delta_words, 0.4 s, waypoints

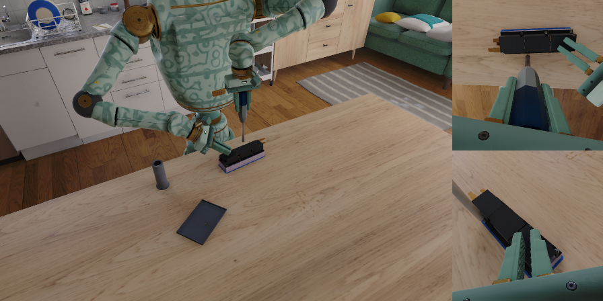R -31 680 843, 82 57 -5, -7 0 -100, 9. L 31 536 905, 0 100 0, -96 0 -27, 29. Base. Camera 1517, -3 63 78, 100 5 0

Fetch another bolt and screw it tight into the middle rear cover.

R right 0 open 1 L down 2 tipaway 0 close 29 B500500500
